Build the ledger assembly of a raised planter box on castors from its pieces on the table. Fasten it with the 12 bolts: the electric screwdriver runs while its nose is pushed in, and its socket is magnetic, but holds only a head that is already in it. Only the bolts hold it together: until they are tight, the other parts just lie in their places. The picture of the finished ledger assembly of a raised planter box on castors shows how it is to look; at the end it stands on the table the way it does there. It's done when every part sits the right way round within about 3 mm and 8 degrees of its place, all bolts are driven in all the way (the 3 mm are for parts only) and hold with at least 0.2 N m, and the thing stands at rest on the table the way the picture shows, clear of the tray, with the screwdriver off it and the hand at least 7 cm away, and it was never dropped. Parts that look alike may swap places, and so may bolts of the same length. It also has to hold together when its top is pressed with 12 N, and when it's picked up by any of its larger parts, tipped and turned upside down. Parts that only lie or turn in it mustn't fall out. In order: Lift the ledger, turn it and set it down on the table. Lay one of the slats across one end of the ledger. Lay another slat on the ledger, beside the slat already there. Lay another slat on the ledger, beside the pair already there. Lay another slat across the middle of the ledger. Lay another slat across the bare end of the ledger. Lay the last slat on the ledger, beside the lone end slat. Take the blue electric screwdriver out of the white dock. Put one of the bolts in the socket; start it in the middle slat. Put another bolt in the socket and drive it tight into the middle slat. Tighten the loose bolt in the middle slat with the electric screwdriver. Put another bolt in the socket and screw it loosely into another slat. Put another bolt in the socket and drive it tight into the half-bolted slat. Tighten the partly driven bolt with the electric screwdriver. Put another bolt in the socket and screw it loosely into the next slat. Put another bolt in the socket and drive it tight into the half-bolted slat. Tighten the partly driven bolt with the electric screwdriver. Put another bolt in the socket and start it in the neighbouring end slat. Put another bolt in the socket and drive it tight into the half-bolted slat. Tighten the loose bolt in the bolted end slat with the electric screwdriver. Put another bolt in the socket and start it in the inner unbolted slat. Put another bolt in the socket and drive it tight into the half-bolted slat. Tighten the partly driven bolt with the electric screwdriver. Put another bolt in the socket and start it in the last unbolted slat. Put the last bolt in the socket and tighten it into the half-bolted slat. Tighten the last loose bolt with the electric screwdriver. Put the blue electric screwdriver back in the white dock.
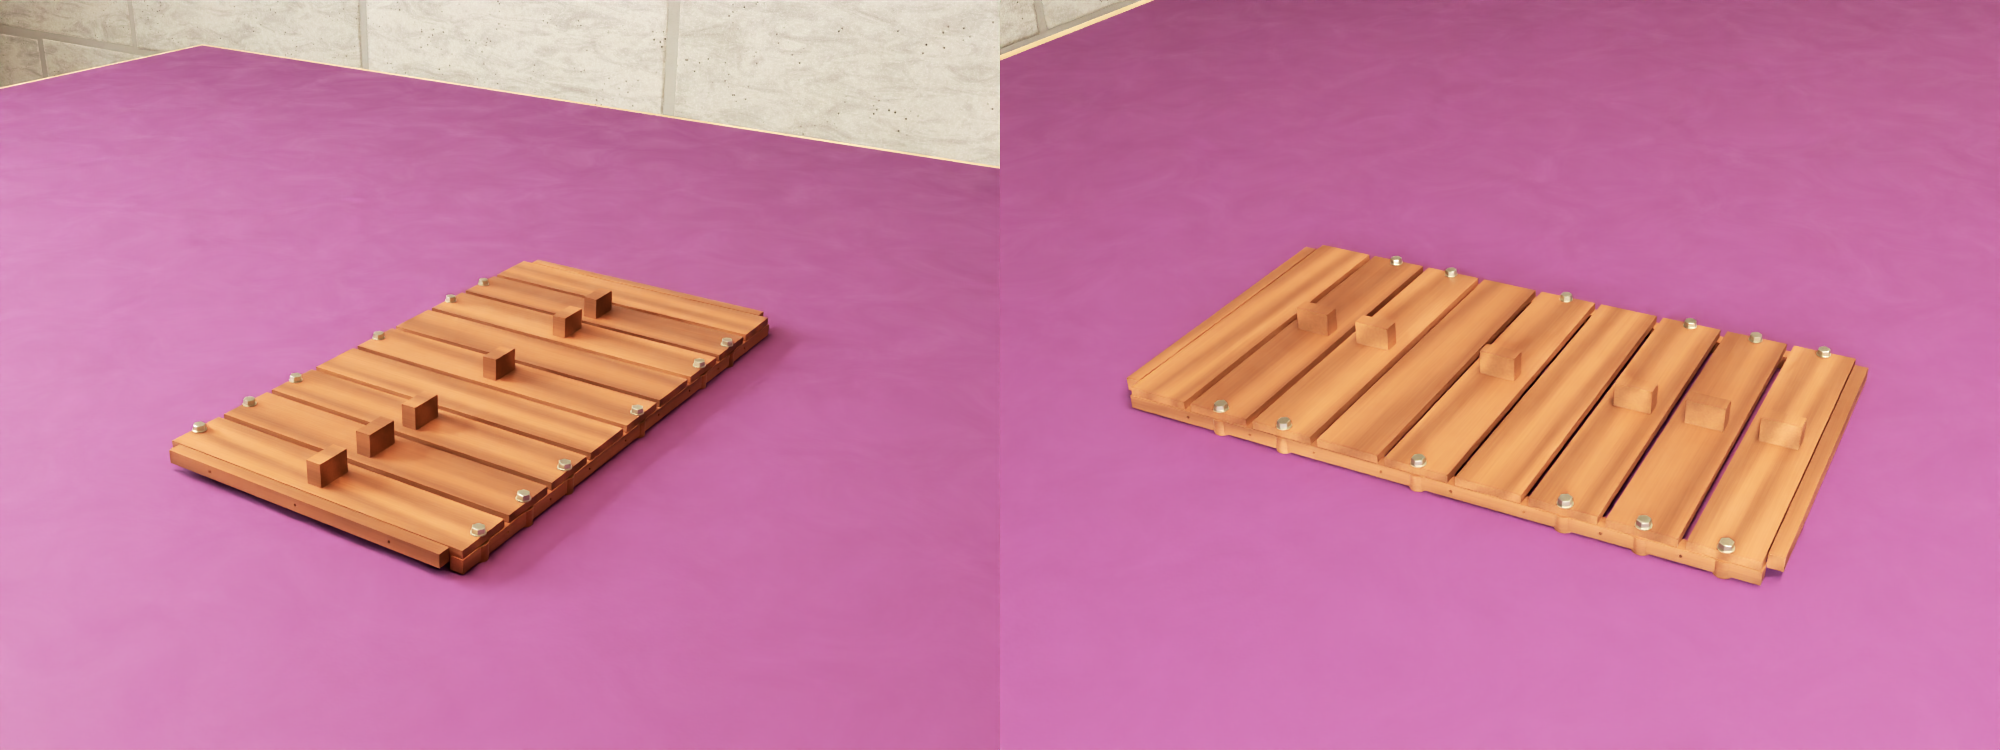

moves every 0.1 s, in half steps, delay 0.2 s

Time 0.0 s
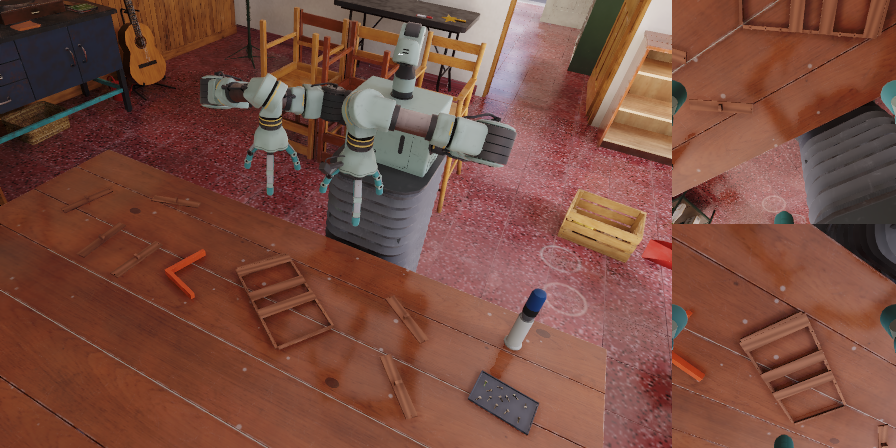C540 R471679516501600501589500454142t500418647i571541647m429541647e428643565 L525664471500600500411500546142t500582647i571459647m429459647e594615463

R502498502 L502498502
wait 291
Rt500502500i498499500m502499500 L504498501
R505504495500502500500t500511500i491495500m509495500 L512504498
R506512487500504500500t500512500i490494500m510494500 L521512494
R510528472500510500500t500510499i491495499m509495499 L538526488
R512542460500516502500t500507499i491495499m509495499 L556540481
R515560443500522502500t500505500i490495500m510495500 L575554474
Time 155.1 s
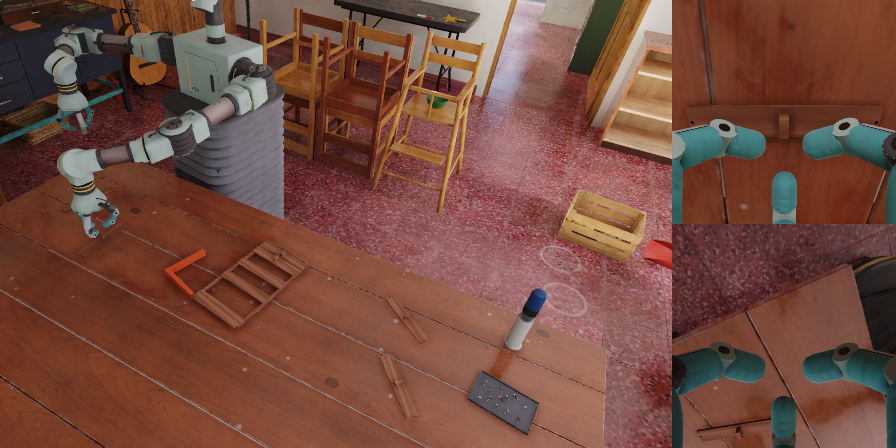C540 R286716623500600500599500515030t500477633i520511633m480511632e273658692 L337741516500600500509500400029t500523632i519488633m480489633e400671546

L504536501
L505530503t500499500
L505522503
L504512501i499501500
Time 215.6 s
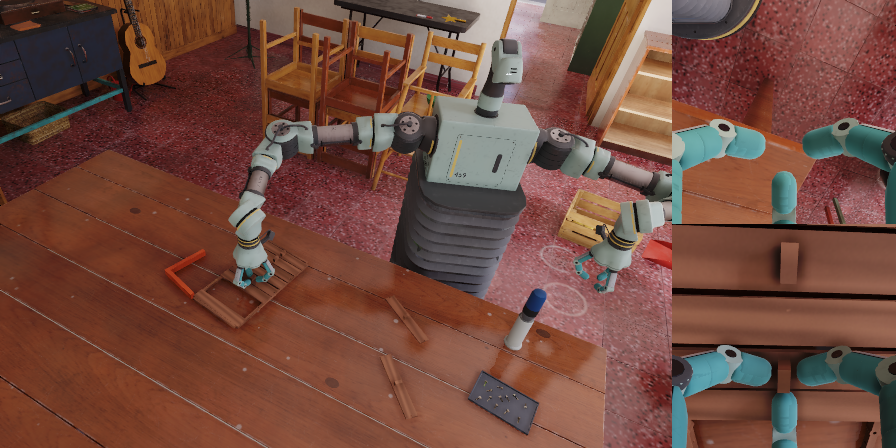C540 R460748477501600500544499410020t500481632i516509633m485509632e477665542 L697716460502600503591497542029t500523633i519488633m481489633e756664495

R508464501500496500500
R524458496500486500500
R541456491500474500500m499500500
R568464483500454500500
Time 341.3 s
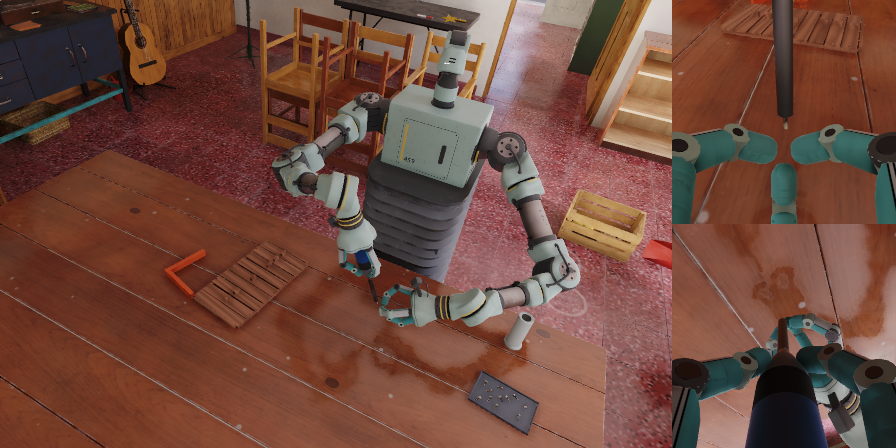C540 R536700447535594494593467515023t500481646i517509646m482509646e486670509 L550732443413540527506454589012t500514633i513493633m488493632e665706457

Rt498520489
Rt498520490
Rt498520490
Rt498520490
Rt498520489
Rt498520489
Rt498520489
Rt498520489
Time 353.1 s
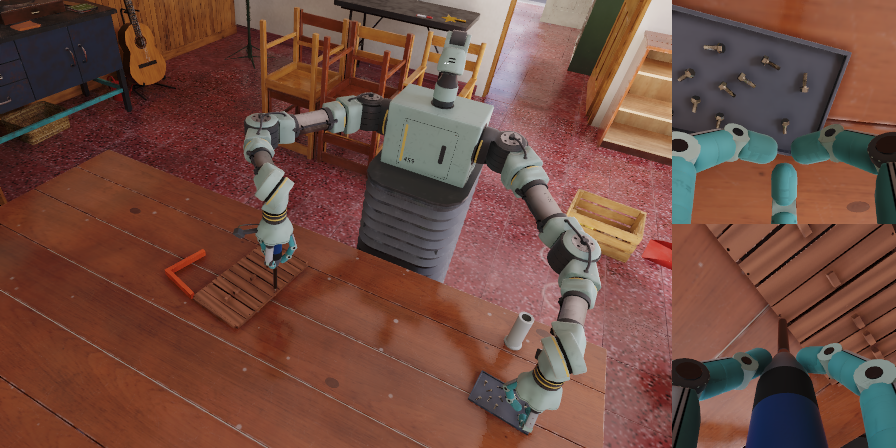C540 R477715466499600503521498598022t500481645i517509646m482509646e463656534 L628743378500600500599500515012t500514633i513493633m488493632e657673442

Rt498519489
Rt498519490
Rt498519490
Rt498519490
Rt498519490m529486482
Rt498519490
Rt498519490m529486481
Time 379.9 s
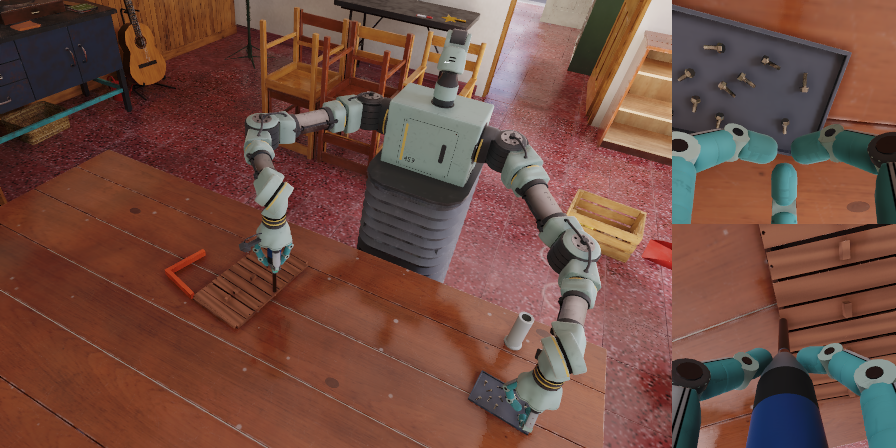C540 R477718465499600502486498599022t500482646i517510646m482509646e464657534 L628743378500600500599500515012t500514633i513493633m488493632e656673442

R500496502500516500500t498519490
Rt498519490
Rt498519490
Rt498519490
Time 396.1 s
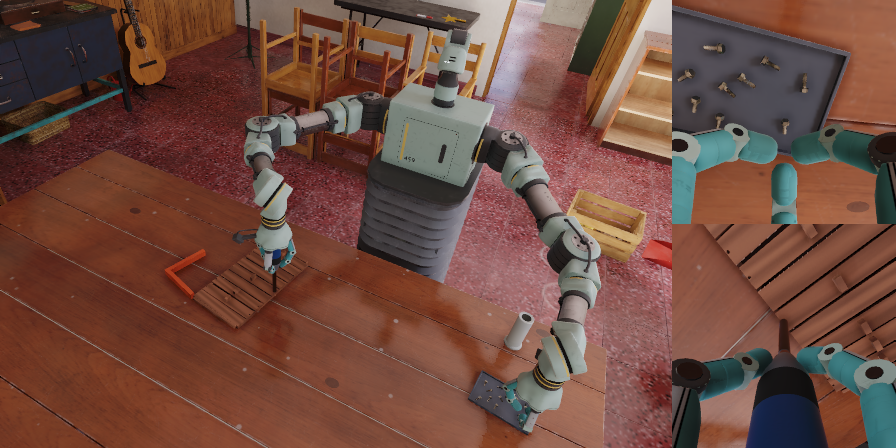C540 R477718465500600503521498598022t500482645i517510646m482509646e464659534 L628743378500600500599500515012t500514633i513493633m488493632e656673442

Rt498518490
Rt498518490
Rt498518491
Rt498518491i473486482
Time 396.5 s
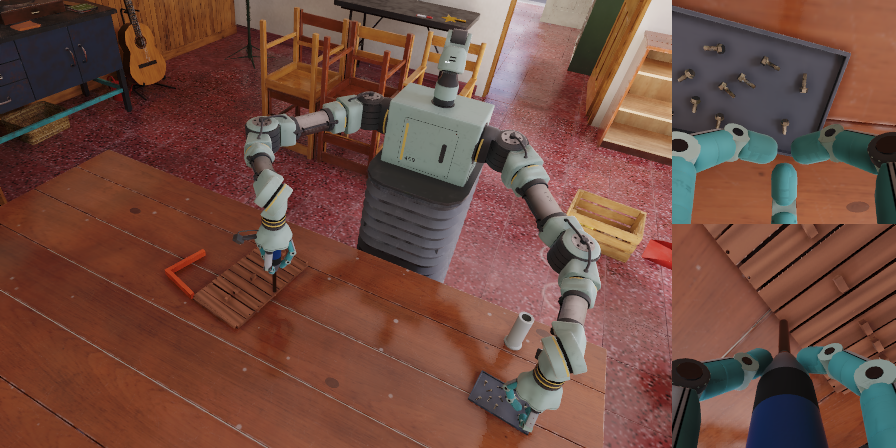C540 R477719465499600502521498598022t500482645i517510646m482509646e464659534 L628743378500600500599500515012t500514633i513493633m488493632e656673442

Rt498518491
Rt498518491
Rt498518491
Rt498518491
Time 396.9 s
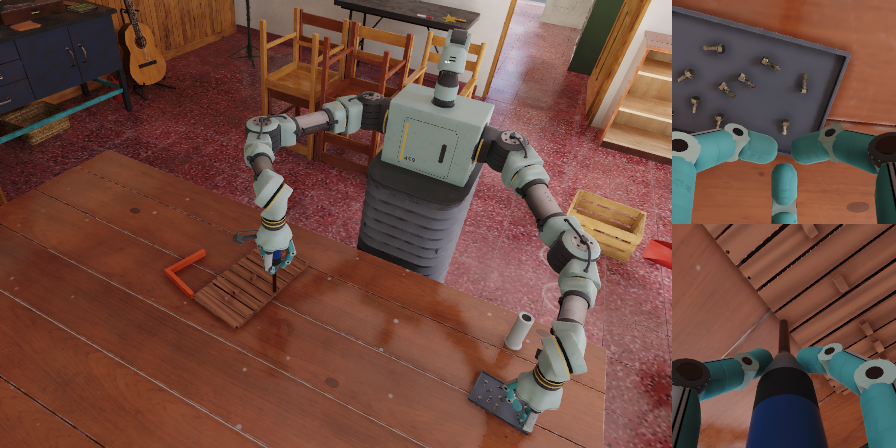C540 R477719465499600502521498598022t500482645i517510646m483509646e464659534 L628743378500600500599500515012t500514633i513493633m488493632e656673442

Rt498518491
Rt498518491
Rt498518491
Rt498518491
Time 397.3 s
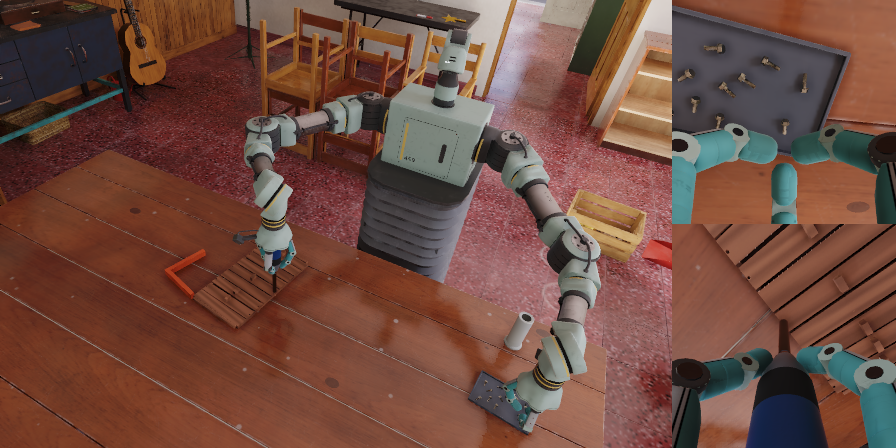C540 R477719465499600503521498598022t500482645i517509646m483509646e464659534 L628743378500600500599500515012t500514633i513493633m488493632e656673442

R500502502t498518491
R501500504t498518491
R501498504t498518491
R499496504t498518491
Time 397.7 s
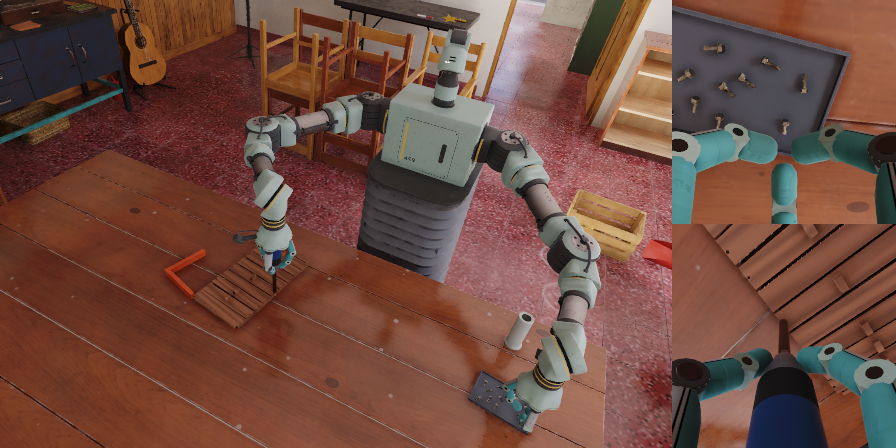C540 R477719465499600503521498598022t500482645i517509646m482509646e464659534 L628743378500600500599500515012t500514633i513493633m488493632e656673442

Rt498518490
Rt498518491
Rt498518490
Rt498518490
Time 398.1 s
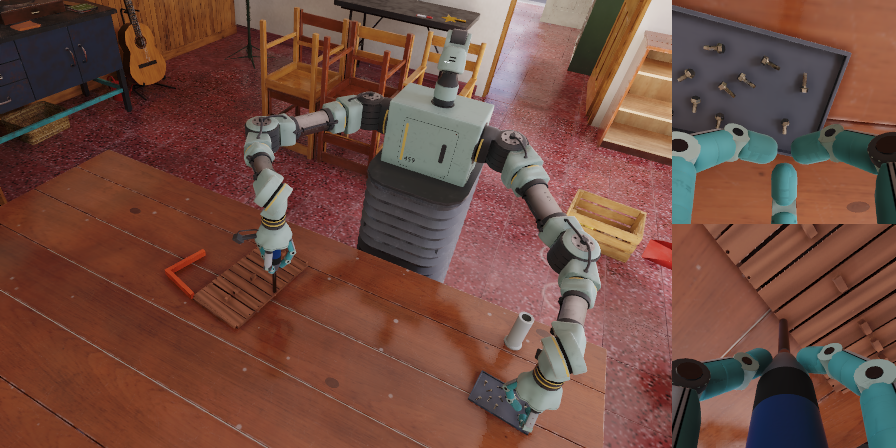C540 R477719465500600503521498598022t500482645i517509646m482509646e464659534 L628743378500600500599500515012t500514633i513493633m488493632e656673442

Rt498518491
Rt498518491
Rt498518491
Rt498518491
Rt498518491i473487483
Rt498518491
Rt498518491
Rt498518490
Rt498518490
Rt498518491
Rt498518491
Rt498518490
Rt498518490
Rt498518490
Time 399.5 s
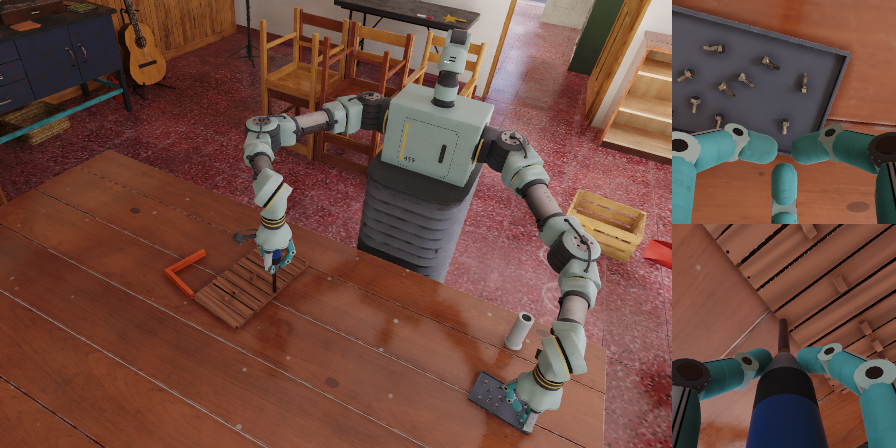C540 R477719465500600502521498598022t500482645i517509646m482509646e464659534 L628743378500600500599500515012t500514633i513493633m488493632e656673442

Rt498518491
Rt498518491
Rt498518491
Rt498518490
Rt498518490
Rt498518491
Rt498518491
Rt498518491
Rt498518490
Rt498518490
Rt498518491
Rt498518491
Rt498518491
Rt498518491
Rt498518491
Rt498518491
Rt498518491
Rt498518491
Rt498518491
Rt498518491
Rt498518491
Rt498518491
Rt498518491
Rt498518491
Rt498518490
Rt498518491
Rt498518491
Rt498518491
Rt498518491
Rt498518490
Rt498518490
Rt498518491
Rt498518491
Rt498518491m530486480
Rt498518491
Rt498518491
Rt498518491
Rt498518491
Rt498518491
Rt498518491
Rt498518491
Rt498518491
Rt498518491
Rt498518491
Rt498518491
Rt498518491
Rt498518491
Rt498518491
Rt498518491
Rt498518491
R497500505497500496500t498518491
R493498507495500493500t498518491
R484498515490500486500t498518490
R477500520485500480500t498518490m530485479
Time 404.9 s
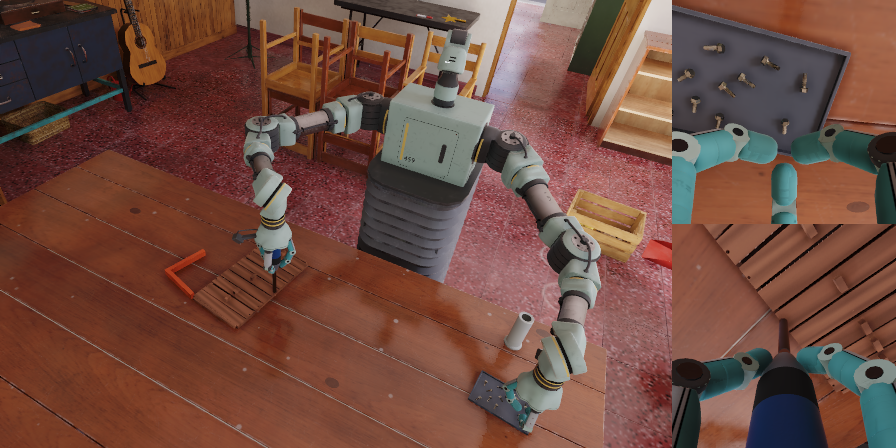C540 R477719465501600502521498598022t500482645i517509646m482509646e464659534 L628743378500600500599500515012t500514633i513493633m488493632e656673442

R472502525479500473500t498518490
R466504526477500469500t498518490m530486480e474546565
R464508528476500465500t498518491m529486481
R464510526476500465500t498518490
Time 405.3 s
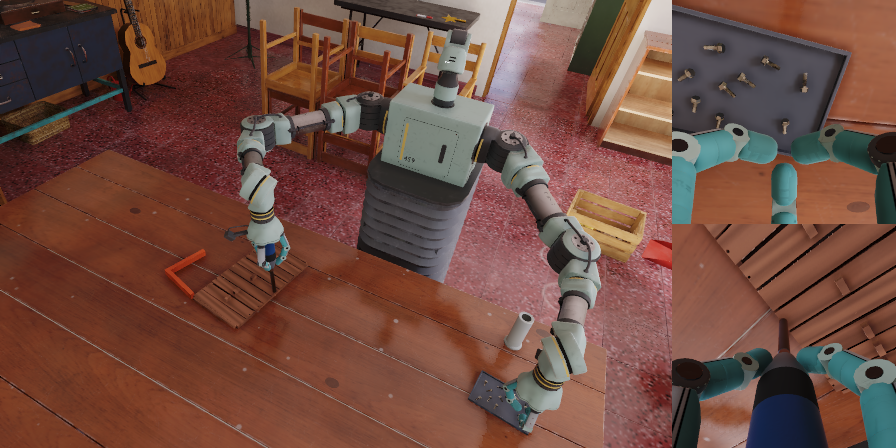C540 R473719468513599493521504598022t500482645i517509646m482509646e460662542 L628743378500600500599500515012t500514633i513493633m488493632e656673442

R468510526477500469500t498518490m530486480
R473510521480500475500t498518490
R483504517487500482500t498518491m529486481
R488498512492500487500t498518490
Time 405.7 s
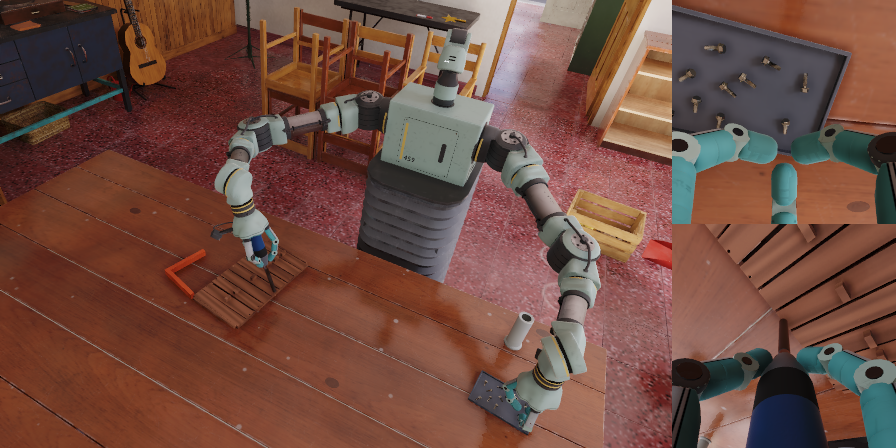C540 R468720472531593480523513596022t500482645i517510646m482509646e456669553 L628743378500600500599500515012t500514633i513493633m488493632e656672442

R493488507t498518490
R495482507t498518491m530486480
R497480505t498518491
R499482504t498518490
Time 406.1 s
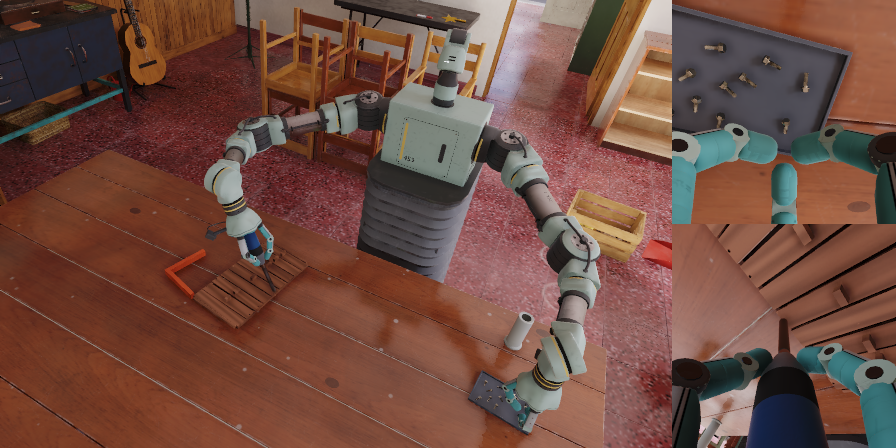C540 R465721473538589475524516596022t500482645i517510646m482509646e455672558 L627743378500600500599500515012t500514633i513493633m488493632e656672442

Rt498518490
Rt498518490
Rt498518490
Rt498518490
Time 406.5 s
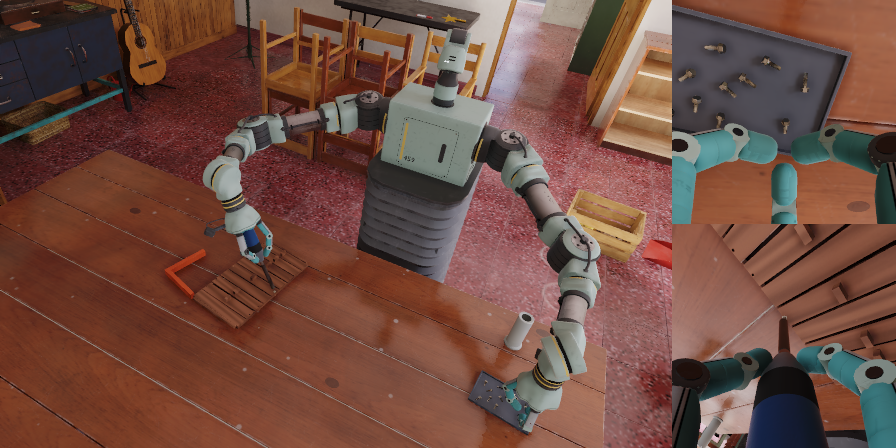C540 R465719474538589475524516596022t500482645i517509646m483509646e455671559 L628743378500600500599500515012t500514633i513493633m488493632e656672442

Rt498518490
Rt498518490
Rt498518490
Rt498518490
Rt498518490
Rt498518490
Rt498518490
Rt498518490i472486482
Rt498518490
Rt498518490
Rt498518490
Rt498518490
Rt498518490
Rt498518490
Rt498518490
Rt498518490
Rt498518490
Rt498518490
Rt498518490
Rt498518490
Rt498518490
Rt498518490
Rt498518490
Rt498518490
Rt498518490
Rt498518490
Rt498518490
Rt498518490i472487482
Rt498518490
Rt498518490
Rt498518490
Rt498518490
Rt498518490
Rt498518491
Rt498518491
Rt498518491
Rt498518490
Rt498518490
Rt498518490
Rt498518490
Rt498518490
Rt498518491
Rt498518491
Rt498518491
Rt498518490
Rt498518490
Rt498518490
Rt498518490
Rt498518491
Rt498518491
Rt498518491
Rt498518490
Rt498518490
Rt498518490
Rt498518490
Rt498518491
Rt498518491
Rt498518491
Rt498518491
Rt498518490
Rt498518490
Rt498518490
Rt498518490
Rt498518491
Rt498518491
Rt498518491
Rt498518491
Rt498518490
Rt498518490
Rt498518490m529486480
Rt498518491
Rt498518491
Rt498518490
Rt498518490
Rt498518490
Rt498518491
Rt498518491
Rt498518491
Rt498518490
Rt498518490
Rt498518490
Rt498518491
Rt498518491
Rt498518491
Rt498518490
Rt498518490
Rt498518490
Rt498518491
Rt498518491
Rt498518491
Rt498518491
Rt498518490
Rt498518490
Rt498518490
Rt498518491
Rt498518491
Rt498518491
Rt498518491
Rt498518491
Rt498518490
Rt498518490
Rt498518490
Rt498518491i472486482
Rt498518491
Rt498518491
R502492502t498518490
R502486502500502500500t498518490m530486480
R508478501500504500500t498518490
R520470497504508499500t498518491
R537462490508514499500t498518491
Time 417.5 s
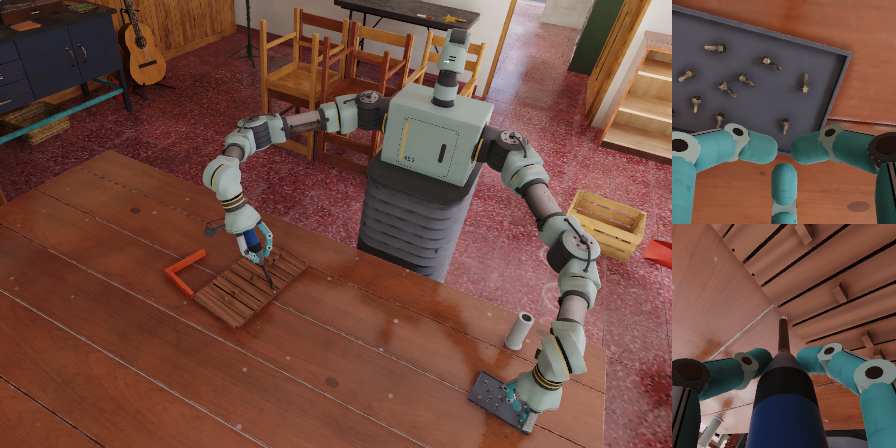C540 R465718474538589475524516596022t500482645i517509646m483509646e455671559 L628743378500600500599500515012t500514633i513493633m488493632e656672442

R559460478515524495500t498518491
R576460471519532495500t498518491 L501500504
R592464467523538492500t498518490 L501510504498504500500
R600466465523542494500t498518490 L501522504498508500500
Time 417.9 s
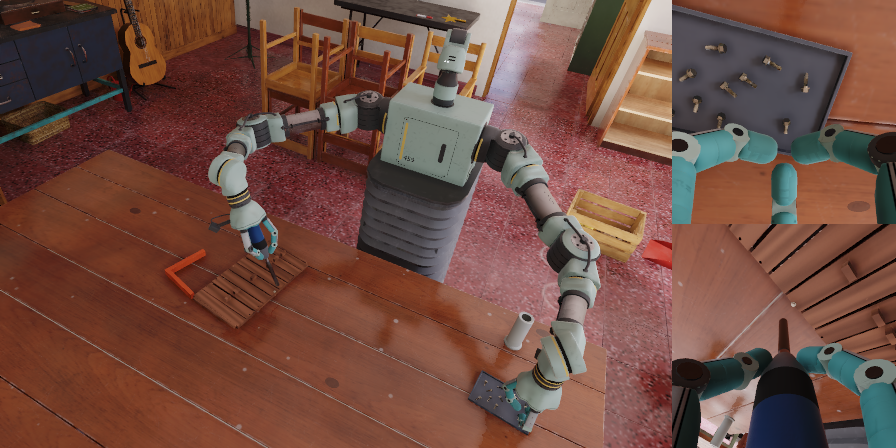C540 R470713472537590476532512594022t500482645i517509646m483509646e455669557 L628743378500600500599500515012t500514633i513493633m488493632e656672442

R602470465523544492500t498518490 L501530504500510500500
R599468463523544494500t498518491 L500532502500508500500
R597468464523544494500t498518491 L499526504
R600468465523544494500t498518491 L501520504
